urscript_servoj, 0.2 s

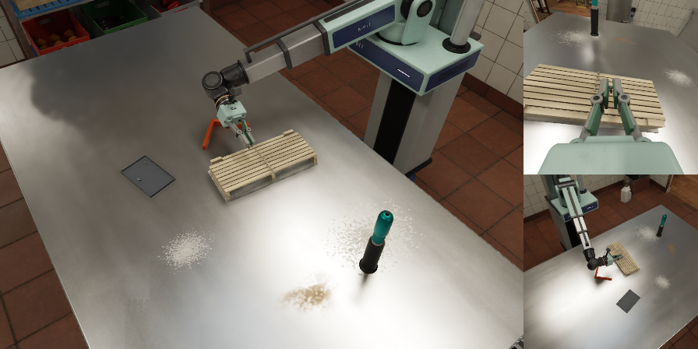R joints 15 75 110 110 74 -95 62, 707 53 99, 10 96 -25, 98 -5 19, 6. Torso joints 605. Base. Camera 1202 821 987, -38 -54 -75, -82 58 0
servoj([0.2581, 1.3056, 0.110, 0.110, 1.2875, -1.6545, 1.0774])
rq_move(239)
set_torso([0.605])
set_base([0.000, 0.000, 0.0000])

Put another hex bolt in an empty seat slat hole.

servoj([0.2599, 1.2507, 0.102, 0.103, 1.3733, -1.6595, 1.2189])
rq_move(255)
